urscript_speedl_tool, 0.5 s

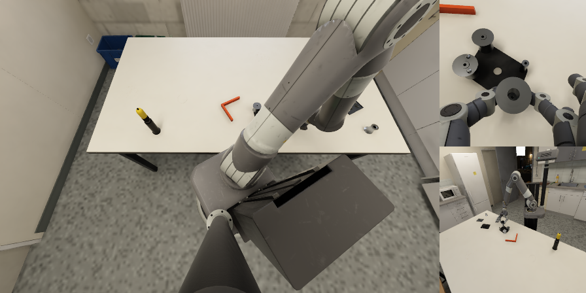R 345 682 457, -22 79 57, 91 -5 42, 26, tips 0 -26 175, 30 94 176, 0 23 178, -30 95 176. Base. Head -30 68. Camera 764, 0 93 37, 100 0 0

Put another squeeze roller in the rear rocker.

speedl(in_tool([-0.002, 0.001, 0.006, 0.00, 0.00, -0.01]), a=5)
rq_move(236)
set_thumb([0.000, 0.000, 0.000])
set_index([0.000, 0.000, 0.000])
set_middle([0.000, 0.000, 0.000])
set_ring([0.000, 0.000, 0.000])
set_base([0.000, 0.000, 0.000])
set_head([0.00, 0.00])
